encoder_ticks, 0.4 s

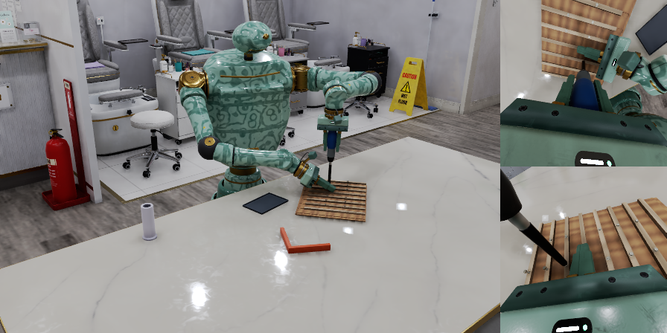R joints 65 2 -83 76 -159 31 20, 542 200 31, 43 76 -48, 87 -49 0, 0. L joints 107 45 -90 105 130 -111 67, 506 206 182, 1 -1 -100, -48 -87 0, 34. Torso joints 240. Base. Camera 2095 -575 816, -89 26 -38, 28 96 0
2791,2074,1098,2913,235,2402,2276,0,3265,2564,1020,3246,3527,781,2813,34,240,0,0,2048

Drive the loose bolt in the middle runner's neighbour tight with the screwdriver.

2794,2069,1089,2899,247,2404,2272,0,3247,2563,1020,3244,3506,794,2805,0,239,0,0,2048
